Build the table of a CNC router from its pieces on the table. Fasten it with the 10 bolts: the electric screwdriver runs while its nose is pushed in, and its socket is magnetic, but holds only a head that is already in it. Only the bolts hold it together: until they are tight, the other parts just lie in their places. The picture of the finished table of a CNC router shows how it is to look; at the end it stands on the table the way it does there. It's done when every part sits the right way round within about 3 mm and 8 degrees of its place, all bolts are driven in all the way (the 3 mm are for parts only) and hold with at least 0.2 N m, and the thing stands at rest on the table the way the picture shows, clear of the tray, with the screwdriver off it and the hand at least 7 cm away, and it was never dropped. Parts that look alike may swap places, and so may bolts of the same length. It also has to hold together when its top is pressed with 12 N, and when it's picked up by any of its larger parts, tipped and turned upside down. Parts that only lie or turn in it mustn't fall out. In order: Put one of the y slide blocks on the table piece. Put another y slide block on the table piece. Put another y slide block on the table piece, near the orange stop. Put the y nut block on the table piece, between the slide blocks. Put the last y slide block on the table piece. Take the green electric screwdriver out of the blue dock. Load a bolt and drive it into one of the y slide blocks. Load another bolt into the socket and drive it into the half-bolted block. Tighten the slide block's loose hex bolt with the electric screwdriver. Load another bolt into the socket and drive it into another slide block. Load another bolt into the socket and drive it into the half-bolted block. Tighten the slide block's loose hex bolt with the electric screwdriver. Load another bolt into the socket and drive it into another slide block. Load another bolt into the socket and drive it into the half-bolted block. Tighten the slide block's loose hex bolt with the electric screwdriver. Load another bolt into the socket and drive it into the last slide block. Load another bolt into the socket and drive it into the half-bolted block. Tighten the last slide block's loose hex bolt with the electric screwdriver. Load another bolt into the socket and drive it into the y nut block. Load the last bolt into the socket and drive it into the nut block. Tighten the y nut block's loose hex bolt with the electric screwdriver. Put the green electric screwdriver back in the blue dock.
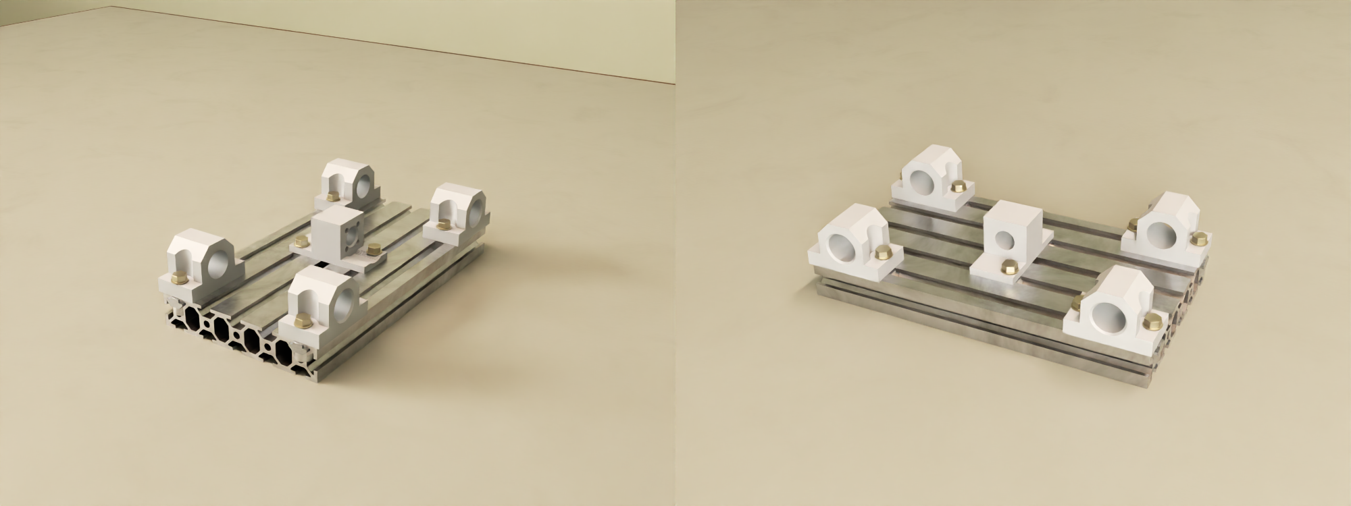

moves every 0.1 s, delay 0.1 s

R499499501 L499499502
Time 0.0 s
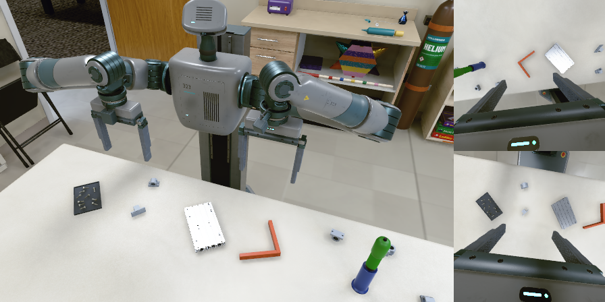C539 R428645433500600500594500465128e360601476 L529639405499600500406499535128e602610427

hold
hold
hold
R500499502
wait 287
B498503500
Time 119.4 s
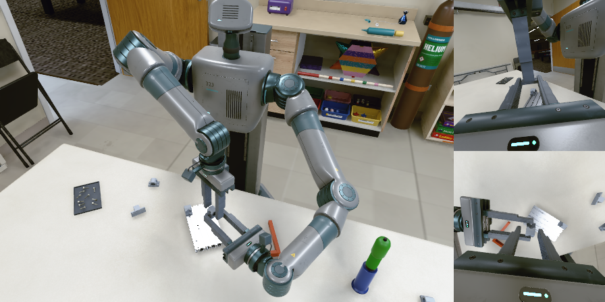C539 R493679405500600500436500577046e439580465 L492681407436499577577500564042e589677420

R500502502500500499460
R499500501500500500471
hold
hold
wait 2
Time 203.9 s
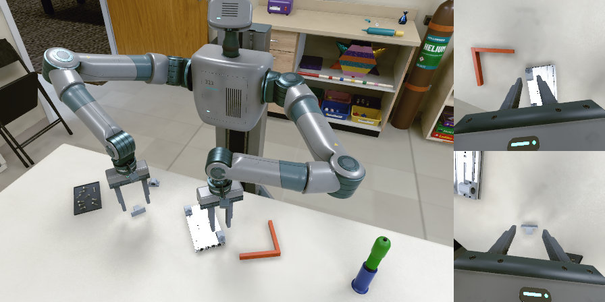C539 R423709438500600501409500459072e369601491 L497701409500600499405500470039e582643410

R501505500500494500500
R500510499500492500500
R500516500500492500500
R500520501500494500500
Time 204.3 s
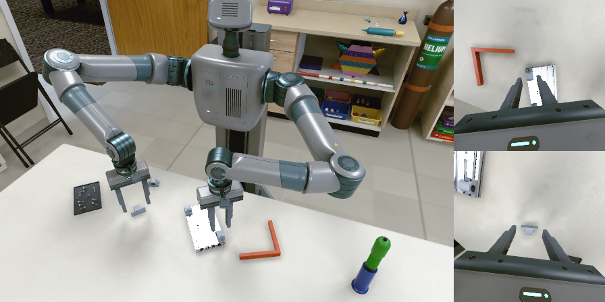C539 R423711438500600501412500452072e369603490 L497701409500600499405500470039e582643410

R500520501e496523495
R499518501
R499513501e494521499
L500499501
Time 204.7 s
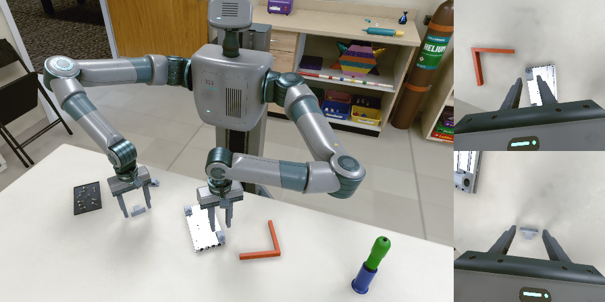C539 R422718438500600501414501449072e368609489 L497701409500600499405500470039e582643410

hold
hold
hold
R501499501499500500460
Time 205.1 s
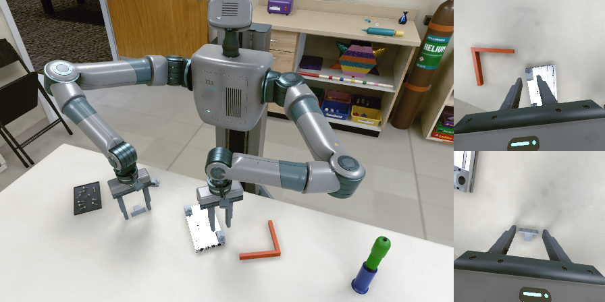C539 R422718438500600501414500449072e368611489 L497701409500600499405500470039e582643410

R501499501499500500460
R501499501500500500460
R500499501500500500490
R500499501500500500490
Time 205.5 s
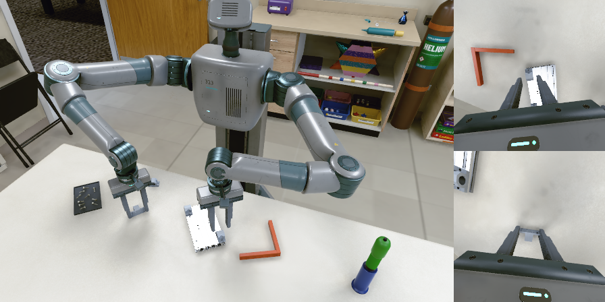C539 R422718438500600500414500449051e368611489 L497701409500600499405500470039e582643410

R500499501500500500490
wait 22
R501494500
R501486500
R502475500500502499500
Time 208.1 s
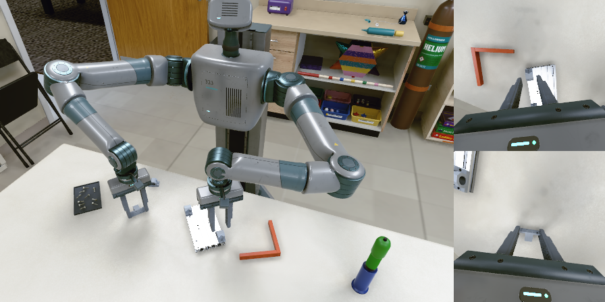C539 R423716437500600500414500449051e367610490 L497701409500600499405500470039e582643410

R502466500500504497500
R505465498500510493500
R508471497500516488500 L500499501500500501506
R511479495501523484500 L499498501500498501500
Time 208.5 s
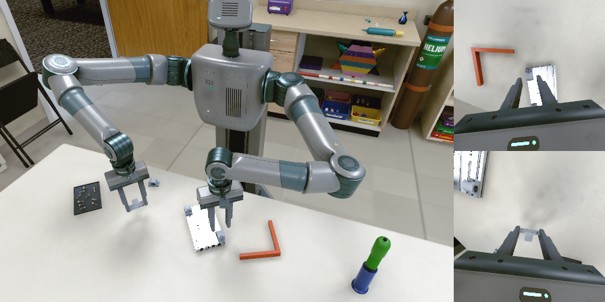C539 R424707437506600500410506457051e365607494 L497701409500600499405500470039e582643410

R513485495502527481500 L498497501500495500500
R515487494504529479500e484515518 L493494503500489500500
R515488494505529478500 L488491504500482500500
R515488493507529477500 L483488505500475500500
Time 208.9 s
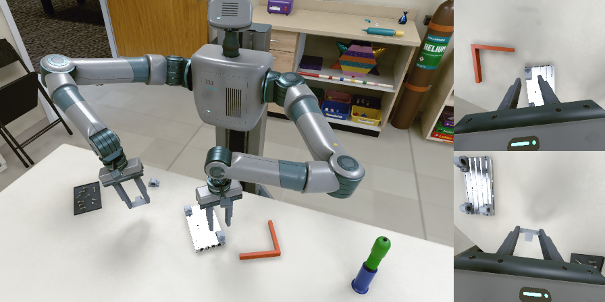C539 R429702435530595498405530491051e360611500 L495699410500600500410499457045e580643410

R515489493509528477500 L479486506500468500500
R514488492510527477500 L477484507500465500500
R514488493512527477500 L477482507500463500500
R514487492514526477500 L476482507500462500500
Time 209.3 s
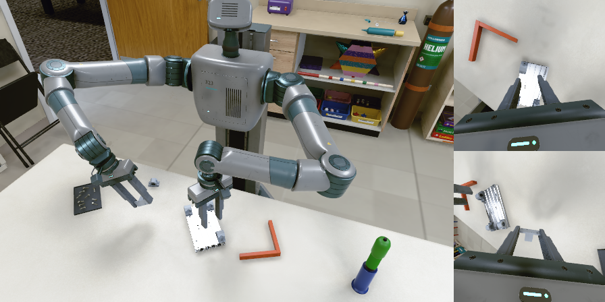C539 R433699432550587496415550519051e356617505 L488695411500600500428500430045e573641409

R514487493515525477500 L476482507500461500500
R514487493517524476500 L476483507500461500500e475477498
R514487493518523476500 L476482507500462500500e476472498
R513487493519522476500 L477481507499462500500
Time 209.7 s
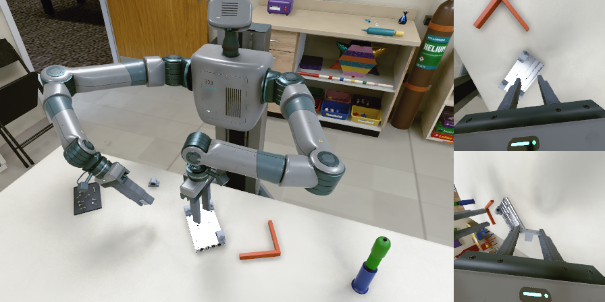C539 R437695430569572495439562550051e353624507 L481689413501600500464500407045e565635408

R514488494520520476500 L477483507500462500500
R513486493522519476500 L476481506499461500500
R513486493523517476500 L476481507500461501500
R512485493524515476500 L476481508500462501500
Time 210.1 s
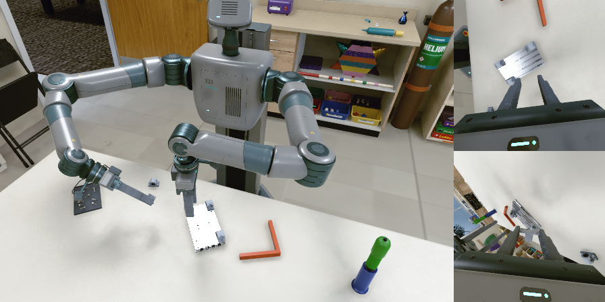C539 R441691427584553493469559575051e352632508 L473684415501600500506500400045e557629408

R512485493525514476500 L477481508500462501500
R513485493526512476500 L477481508500462500500
R512485493526511476500 L477482508500461500500
R512485493527509475500 L477482508500461500500
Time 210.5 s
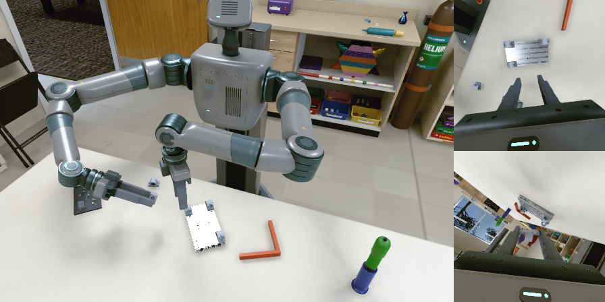C539 R445687425595532492494540592051e353640508 L465678417501600500546500411045e549625409

R511484494527507475500e507525491 L476482508499461500500
R509486494526505477500 L477482508499462500500e474483506
R508487495523503480500 L477482509500462500500
R506490495518502484500 L477481508500462501500
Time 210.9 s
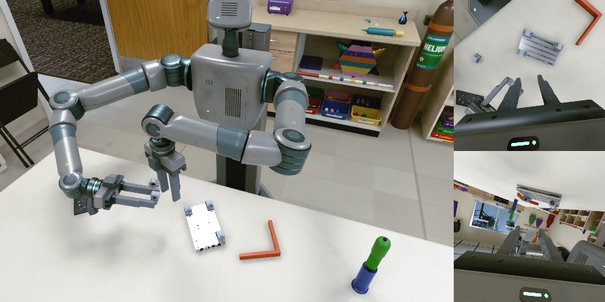C539 R447682423599507492508509599051e355647505 L457672419501600500582499443045e540620410

R505493497512501489500 L477482508500462501500
R503495498507501493500 L478485507500464500500
L480490506500467500500
L484502505500474500500
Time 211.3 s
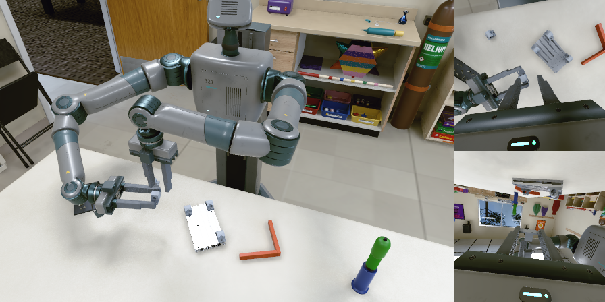C539 R448681422600500491509500600051e356650504 L450668421501600501597499475045e533615413

L490515503499482500500
L495524502
L499527501500495501500
L501525501
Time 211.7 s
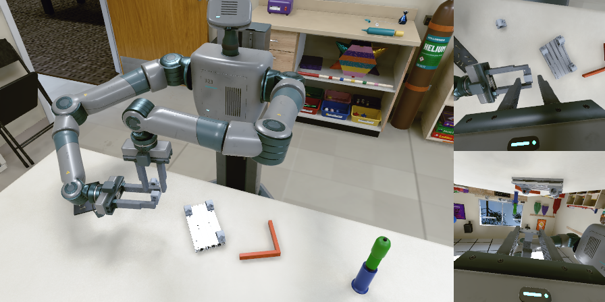C539 R448681422600499491509499600051e357650504 L447675422501600501600499491045e530618413

L501522501
L501515501
L501509502500500500460
L501503501499500500460
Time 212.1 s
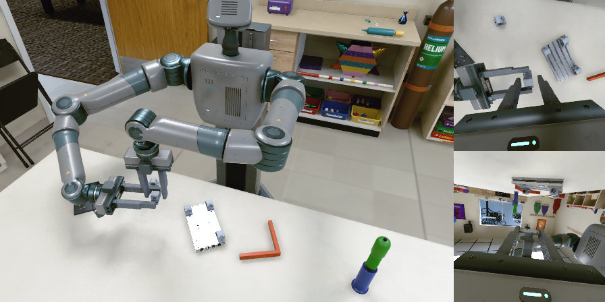C539 R448681422600499491509499600052e356650504 L447680422500600501600500491025e531622412

L501500501499500500463
hold
hold
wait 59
R500499500500500500518
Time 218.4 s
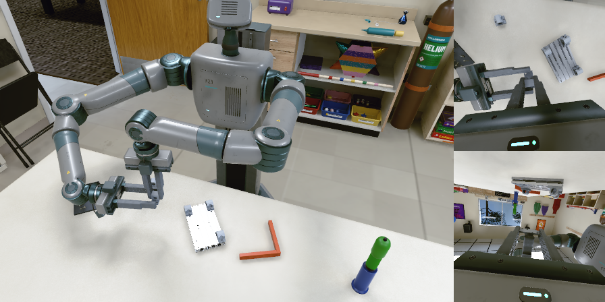C539 R449681422600499491509500600051e357650504 L447680422500600500600500491023e531622412

hold
hold
R501499501
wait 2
R498499501
R492499502
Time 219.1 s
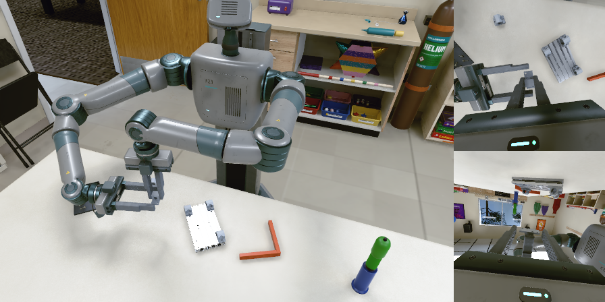C539 R448681422600499491509500600069e357650504 L447680422501600500600499491023e531622412

R482499503500500501500 L502500500500501500500
R470500506499499502500 L505501500500503500500
R466501510497498506500 L509504501500508500500
R472504517494496510500 L516507501500513500500
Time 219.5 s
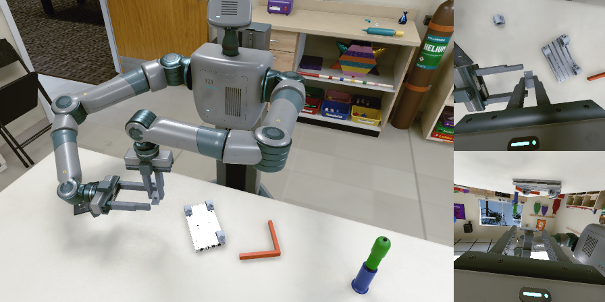C539 R440681423600501492508501600069e355649507 L448681422501600500599499488023e532622412

R481508524491494516500 L522511501500520500500
R487511532488490521500 L529514500500526500500
R489513538485487525500 L534517500501532500500
R490515542484483527500 L538520500501535500500
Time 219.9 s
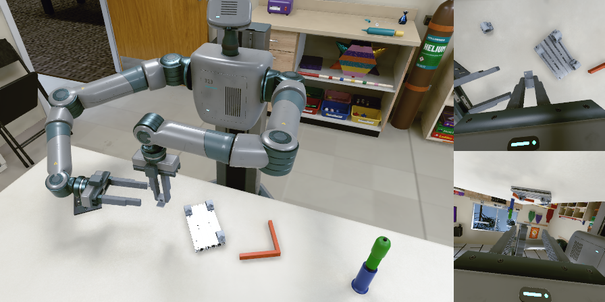C539 R435684430599517498501511599069e351641512 L454684422501600500594499467023e539625410

R489516545484480528500 L540521500500536500500
R488516547485477527500e497465506 L541521501500536500500
R486516548486475526474 L542521501500537500500
R485515548487472524500 L542521501500537500500
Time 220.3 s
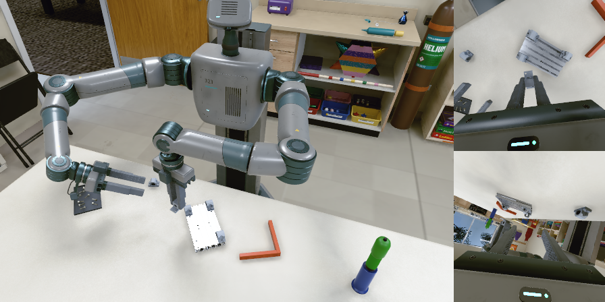C539 R431689445588546512474525593069e349631515 L467691422500600500574499433023e552631408

R484513547489470522500 L540521500500535500500
R484513548492469521500 L537523500500532499500
R484513548494467519500 L530526500500527499500
R484512548496466518500e508480485 L522531499500519499500e520517501
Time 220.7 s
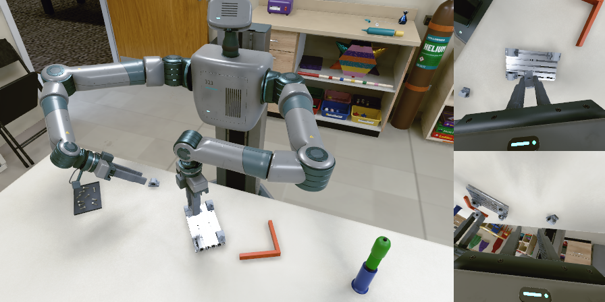C539 R426695462564569533437524573043e350623515 L480700422500600499541499409023e563636408

R483511548498464516500 L514533500500512500500
R483510548501464514500 L508529501
R483509548504464513500 L504522502500503500500
R482507548507464511500
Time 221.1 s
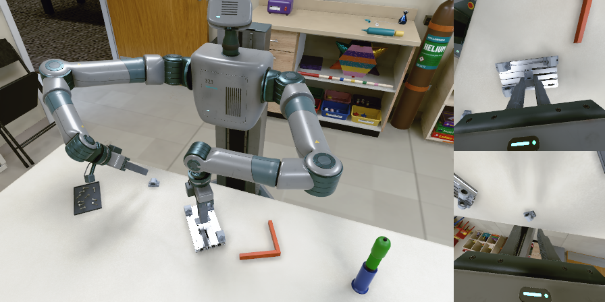C539 R420699477536578552411512543043e352618511 L483709422501600499531499405023e567641408

R483507545509465509500e515495473
R485507541510469507500
R488512533510475505500
R492521524508481504500
